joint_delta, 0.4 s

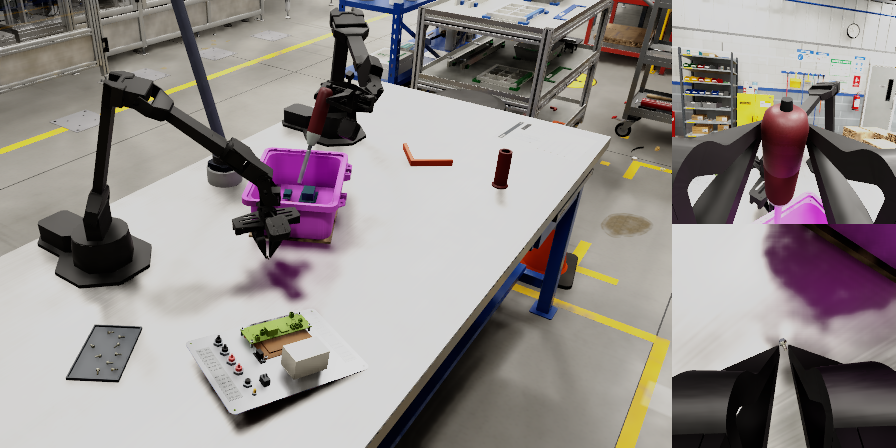R joints 37 14 113 0 51 70, 358 -244 18, 2 1 -100, 55 84 2, 8. L joints 43 18 90 114 58 61, 357 -29 333, -9 -98 17, -100 9 0, 35. Camera 1162 -1195 852, -47 72 -52, 83 56 3

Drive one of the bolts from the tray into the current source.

R500508500499494500500 L500500500500500500490
